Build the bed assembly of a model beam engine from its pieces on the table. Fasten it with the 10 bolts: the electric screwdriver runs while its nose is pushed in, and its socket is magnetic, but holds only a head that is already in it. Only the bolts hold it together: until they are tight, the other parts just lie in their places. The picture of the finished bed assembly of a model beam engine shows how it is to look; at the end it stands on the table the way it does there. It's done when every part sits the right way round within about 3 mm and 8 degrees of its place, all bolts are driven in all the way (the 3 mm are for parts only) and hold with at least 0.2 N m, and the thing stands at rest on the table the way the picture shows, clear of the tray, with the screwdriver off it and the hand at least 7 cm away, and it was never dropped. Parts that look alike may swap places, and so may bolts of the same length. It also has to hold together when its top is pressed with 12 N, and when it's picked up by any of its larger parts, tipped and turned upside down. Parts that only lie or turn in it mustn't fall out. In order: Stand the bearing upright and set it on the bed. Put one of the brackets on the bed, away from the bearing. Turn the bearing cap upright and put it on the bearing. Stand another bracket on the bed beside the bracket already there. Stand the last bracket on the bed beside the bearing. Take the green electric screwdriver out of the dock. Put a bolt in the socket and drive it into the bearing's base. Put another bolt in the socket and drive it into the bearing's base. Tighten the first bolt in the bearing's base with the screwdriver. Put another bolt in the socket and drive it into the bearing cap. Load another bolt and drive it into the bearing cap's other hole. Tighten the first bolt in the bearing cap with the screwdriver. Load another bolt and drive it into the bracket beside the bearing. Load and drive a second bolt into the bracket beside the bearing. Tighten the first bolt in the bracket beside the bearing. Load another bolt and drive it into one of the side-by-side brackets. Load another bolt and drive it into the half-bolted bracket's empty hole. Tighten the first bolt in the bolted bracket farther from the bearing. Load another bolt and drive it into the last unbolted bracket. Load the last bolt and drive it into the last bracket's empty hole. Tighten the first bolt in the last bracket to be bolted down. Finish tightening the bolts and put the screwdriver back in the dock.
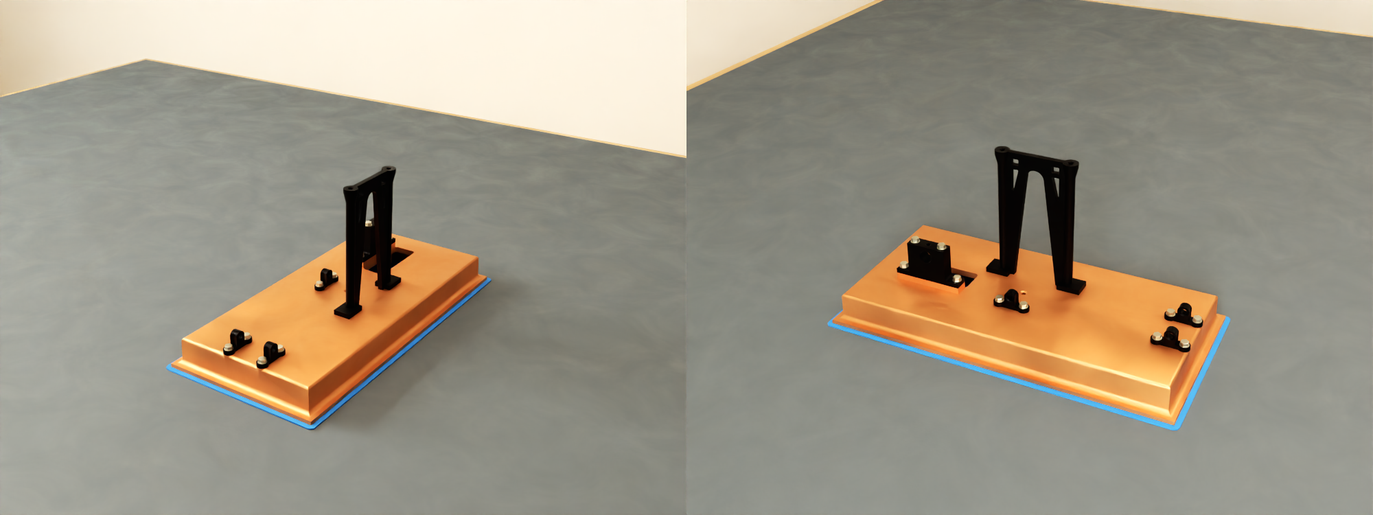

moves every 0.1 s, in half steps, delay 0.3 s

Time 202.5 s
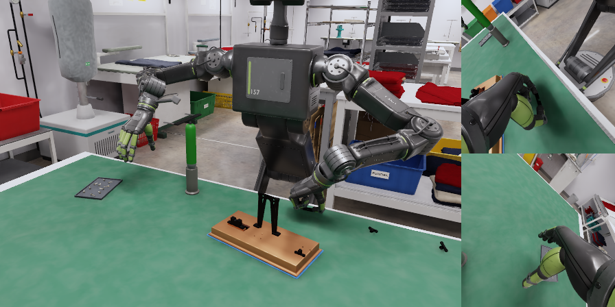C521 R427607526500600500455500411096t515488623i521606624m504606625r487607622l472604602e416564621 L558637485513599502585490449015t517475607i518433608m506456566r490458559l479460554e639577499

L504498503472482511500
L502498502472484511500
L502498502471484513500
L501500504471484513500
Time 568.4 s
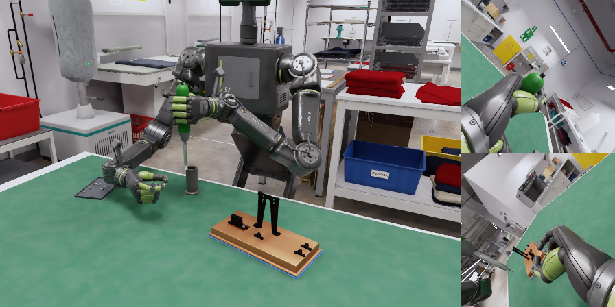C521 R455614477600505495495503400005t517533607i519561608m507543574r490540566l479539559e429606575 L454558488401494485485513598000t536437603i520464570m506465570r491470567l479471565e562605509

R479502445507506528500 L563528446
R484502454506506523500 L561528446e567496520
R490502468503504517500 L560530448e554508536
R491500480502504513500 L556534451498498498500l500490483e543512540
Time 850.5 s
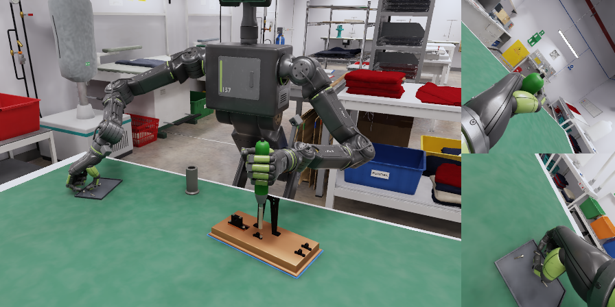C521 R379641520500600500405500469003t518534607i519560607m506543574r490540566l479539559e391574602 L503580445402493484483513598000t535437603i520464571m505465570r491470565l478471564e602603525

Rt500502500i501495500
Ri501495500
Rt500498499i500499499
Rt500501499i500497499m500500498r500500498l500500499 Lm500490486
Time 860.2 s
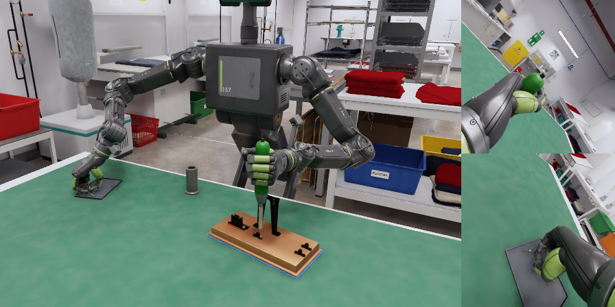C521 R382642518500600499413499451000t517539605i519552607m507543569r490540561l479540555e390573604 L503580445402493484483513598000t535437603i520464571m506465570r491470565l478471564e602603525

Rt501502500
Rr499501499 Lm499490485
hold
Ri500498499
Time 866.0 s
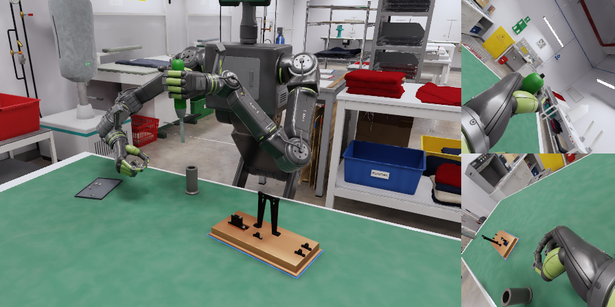C521 R440611504593533485477522405000t517539607i519552608m506543571r490540563l478540557e399591610 L449540494400494496495512599000t535437603i520464570m506465570r491470565l478471564e547600506

R554498483485490469500
R556498482485490469500
R558494482485488469500
R554494481487488471500 Li502492487
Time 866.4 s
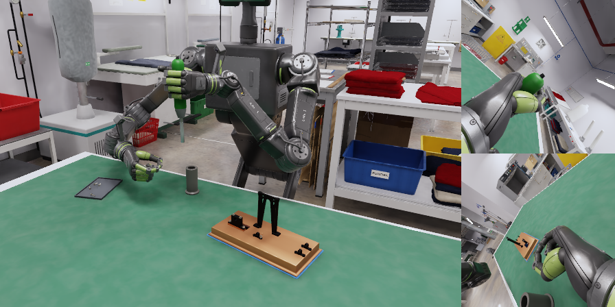C521 R452609500599509492491515402000t518539606i519552608m506543571r490540563l478540557e410602603 L449540494400494496495512599000t535437603i520464570m506465570r491469565l479471564e547600506

R546494482488490475500 Lr499487489
R535496488489494482500
R524496492492496486500 Ll500490484
hold
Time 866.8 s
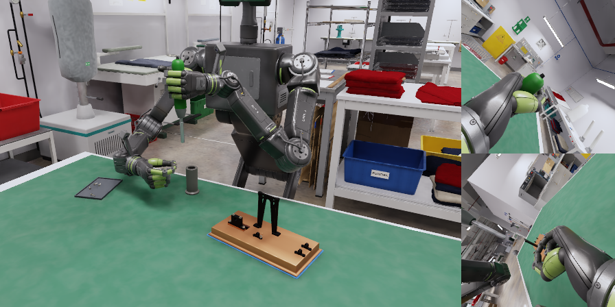C521 R462608497599488500501506400000t518539606i519552608m506543571r490540563l478540557e420609596 L449540494400494496495512599000t536437603i520464570m506465570r491469565l479471564e547600506

R504498501 Li501492487
hold
hold
hold
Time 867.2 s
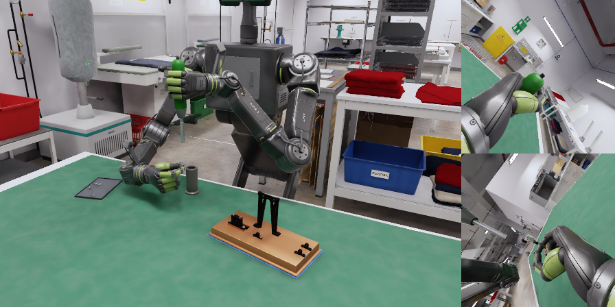C521 R467607495597477505505500400000t518539606i519552608m506543571r490540563l478540557e426612591 L449540494400494496495512599000t536437603i520464570m506465570r491469565l479471564e547600506

Li501491487
hold
Lr498487489
Lm499490485l499490484
hold
Rt499500500
Lm500490485
hold
Rt500501500
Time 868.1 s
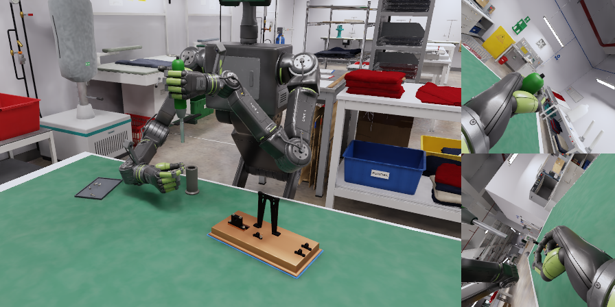C521 R467607495597478505505500400000t518539606i519552608m506543571r490540563l478540557e426612591 L449540494400494496495512599000t536437603i520464570m505465570r491469565l478471564e547600506

Ll500490483
hold
Ri500498499
hold
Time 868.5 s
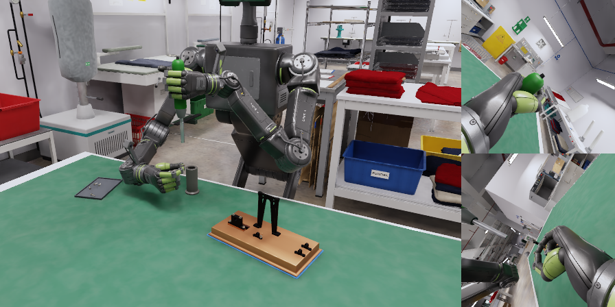C521 R467607495597478505505500400000t517539606i519552608m506543571r490540563l478540557e426612591 L449540494400494496495512599000t536437603i520464570m505465570r491469565l478471564e547600506

hold
hold
Lm501490485
hold
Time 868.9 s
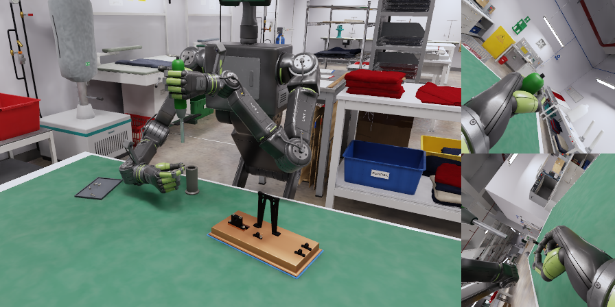C521 R467607495597478505505500400000t517539607i519552608m506543571r490540563l478540557e426612591 L449540494400494496495512599000t536437603i520464570m506465570r491469565l479471564e547600506

Lr499487489l501490483
Lm500490485
hold
Ll500490483
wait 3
L502498502
R502498500500494500500 L503508507498504498500
R502498500500486500500 L502520511498512498500
R502498500500484500500 L504536513500518498500e547506498
R502498500500484500500 L505548515500522498500
R502498500500484502500 L506546513500520498500i501491488r498487488
R502498500500486502500 L502536509500512500500
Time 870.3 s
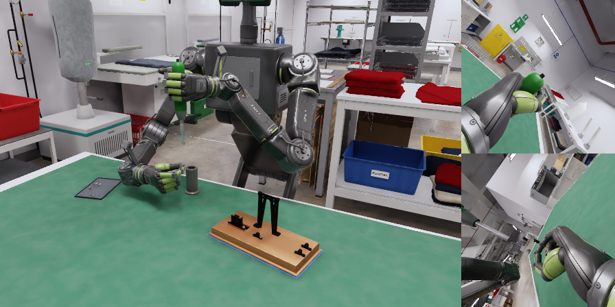C521 R467607495597477510510500401000t517539607i519552608m506543571r490540563l478540557e426611589 L449543495400494500499513599000t536437603i520464570m506465570r491469565l479471564e550601507

R502498502500490500500 L501524504
L502516502
L502506502
Li501492487r499487489
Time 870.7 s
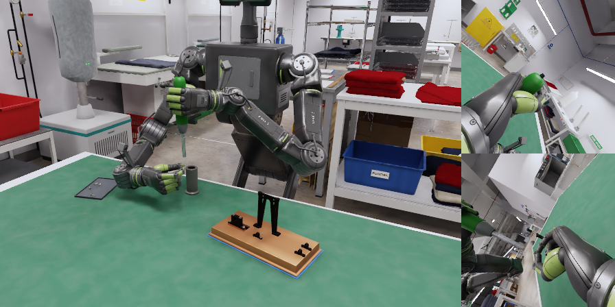C521 R467607495595478522522500403000t517539607i519552608m506543571r490540563l478540557e426608582 L450553498401493513513512598000t535437603i520464570m506465570r491470565l479471564e561605510

hold
R502496500
R502498500
R502498502t501503498i501496497m500500499r500501499l501500499
Rt501504498i501495497m500500497r500501497l501501498 Li502492486
hold
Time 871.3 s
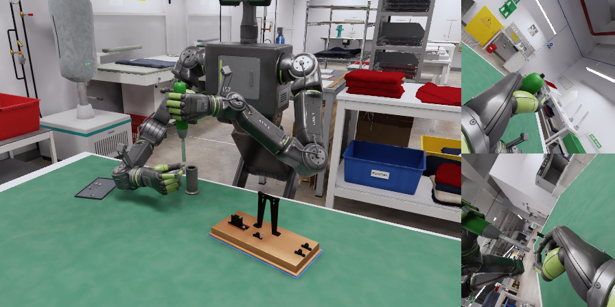C521 R467607495595477523523500403000t517539607i519552608m506543571r490540563l478540557e426607581 L450555498401494513512513598000t535437603i520464571m506465570r491470565l479471564e561606511

Rm500500497r500500497l500500498
Rm500500497r500501497l500500498
Rl500500498 Li501492486
Rm500500497r500501498l500501498
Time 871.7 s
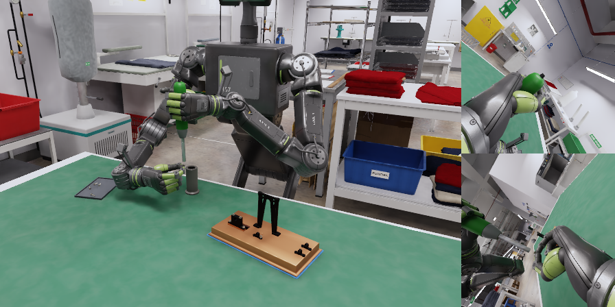C521 R467607495595477523523500403000t518539606i519552608m506543568r490541560l479541555e426608582 L450555498401494513512513598000t535437603i520464571m506465570r491470565l479471564e561606511

Rm500501498r500501498 Lm499490485
Rl500501499
Rm500501499
Ll499490484
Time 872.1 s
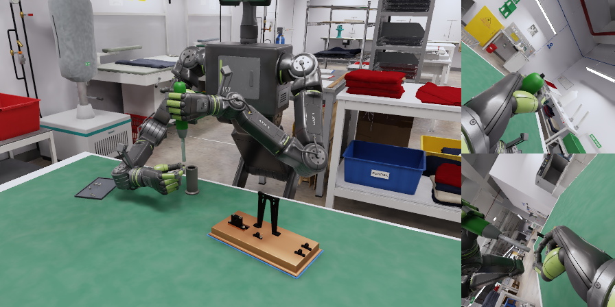C521 R467607495595477523523500403000t518539606i519552608m506544565r490542558l478541553e426608582 L450555498401494513512513598000t535437603i520464571m506465570r491470565l479471564e561606511

Lm500490485r498487490
hold
Ll500490484
Li501492485
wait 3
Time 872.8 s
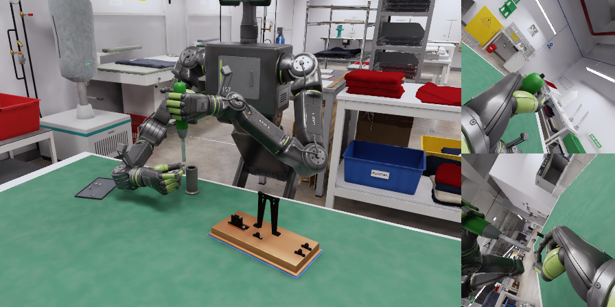C521 R467607495595477523523500403000t518539606i519552608m506545564r490543557l478542552e426608582 L450555498401494513512513598000t535437603i520464571m505465570r491469565l478471564e561606511

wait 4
Li502492486m501490485r499487489
hold
Ll501490484
Lm500490485
hold
hold
R502494502498502500500
R501492504496504497500 Li501492487
R501490504 Lr498487489
R502486502498502498500
R502486500
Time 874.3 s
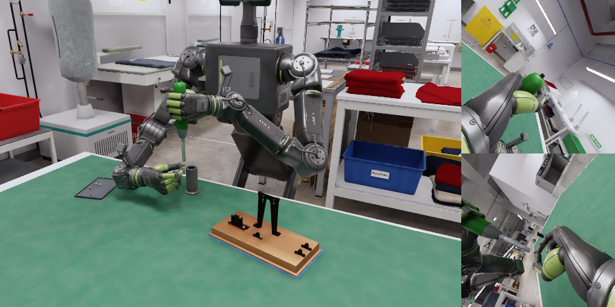C521 R467607495595477522522499403000t518539606i519552608m506545564r490543557l478542552e426608582 L450555498401494513512513598000t536437603i520464570m506465570r491469565l479471564e561606511

R502490500t500503499
Ll500490484
R502494502i501495496
hold
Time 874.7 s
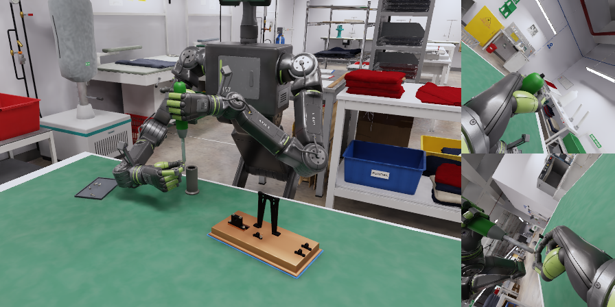C521 R467605495595476521521498402000t518539606i519552608m506545564r490543557l478542552e426608583 L450555498401494513512513598000t536437603i520464570m506465570r491469565l479471564e561606511

hold
hold
R500500502
R502502502
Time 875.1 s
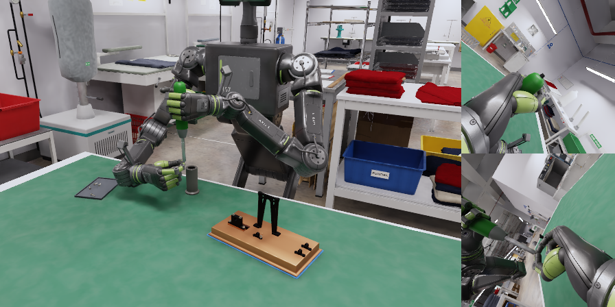C521 R468604495595476521521498402000t517539607i519552608m506545564r490543557l478542552e426608583 L450555498401494513512512598000t536437603i520464570m506465570r491469565l479471564e561606511

R502504500 Li501491487
R502508502
R502508502
R502506502t500505497i500497499 Ll499490484
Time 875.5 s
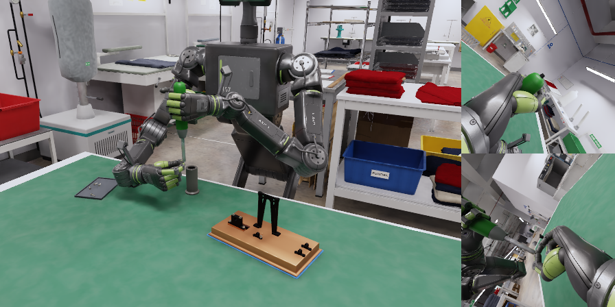C521 R467604495595476521521498402000t518539607i519552608m506545564r490543557l478542552e426608583 L450555498401494513512512598000t536437603i520464570m506465570r491469565l479471564e561606511

hold
Lr499487488
Lm500490485
hold
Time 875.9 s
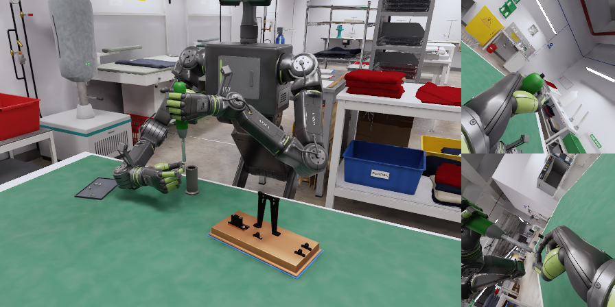C521 R467606495595476521521498402000t518540606i519550607m506545564r490543557l478542552e427609583 L450555498401494513512513598000t536437603i520464570m506465570r491469565l478471564e561606511

hold
Ll500490483
hold
hold
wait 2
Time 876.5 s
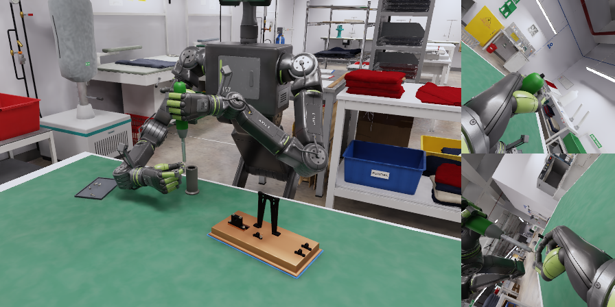C521 R467606495595476521521498402000t517540606i519550607m506545564r490543557l478542552e427609583 L450555498401494513512513598000t536437603i520464570m506465570r491470565l478471564e561606511

Lr498487489
hold
hold
hold
Ll501490483
Lm499490485r499487489
hold
hold
Lm500490485
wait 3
Ll500490483
hold
hold
Lm500490485
hold
hold
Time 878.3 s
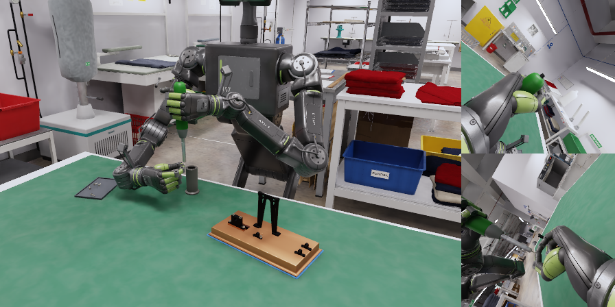C521 R467606495595476521521498402000t517540606i519550607m506545564r490543557l478542552e427609583 L450555498401494513512513598000t536437603i520464570m505465570r491469565l479471564e561606511

hold
Li501491488r498487489
hold
hold
hold
Lm501490485l500490484
hold
hold
hold
hold
Li501491487m500490485
hold
Lr499487489
Ll499490484
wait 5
Ll500490483
hold
hold
Lm500490485
hold
hold
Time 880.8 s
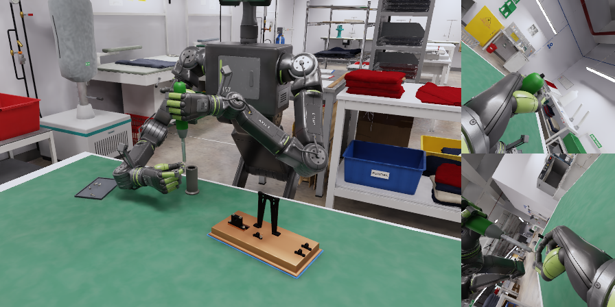C521 R467606495595476521521498402000t517540606i519550607m506545564r490543557l478542552e427609583 L450555498401494513512513598000t535437603i520464570m506465570r491469565l478471564e561606511

hold
hold
Li501492487
hold
Ll501490483
hold
hold
Lr498487488
Ll500490483
hold
hold
Lm499490485
hold
hold
hold
Li502492487m500490485
hold
Lr499487489
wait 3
Lm500490485
Li501492487
hold
Lr498487489
hold
Lm501490484
hold
